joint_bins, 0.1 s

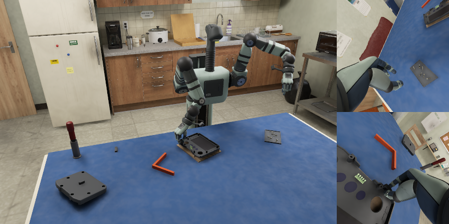R joints 139 11 15 129 54 1 70, 407 -325 804, 1 -2 -100, 29 -96 2, 3, tips 13 27 104, 13 48 106, 6 38 53, -8 37 47. L joints 165 -3 -57 111 -67 -32 -31, 411 332 1038, -1 0 -100, -87 49 1, 13, tips 13 -21 104, 13 -58 105, 6 -37 62, -8 -34 55. Torso joints 604. Base. Camera 1583 -696 1615, -87 22 -44, 26 96 -3

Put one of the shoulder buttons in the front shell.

128 128 128 128 128 128 128 16 128 127 128 128 129 128 128 128 128 128 128 128 128 128 128 128 128 128 128 43 128 128 128 128 128 128 128 128 128 128 128 128 128 128 128 128
